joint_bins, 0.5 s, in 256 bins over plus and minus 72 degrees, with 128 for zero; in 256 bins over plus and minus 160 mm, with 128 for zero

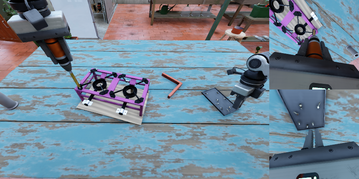R joints 44 68 -50 87 71 -101 168, 379 -465 42, -25 -12 -96, 44 -90 0, 7. L joints 104 53 -85 104 102 -103 74, 424 235 260, 0 0 -100, -36 93 0, 34. Torso joints 358. Base. Head 0 50. Camera 117 0 467, 64 0 -77, 0 -100 0

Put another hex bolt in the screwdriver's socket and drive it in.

128 128 128 128 128 128 128 20 126 128 127 129 126 130 128 56 128 128 128 128 128 128
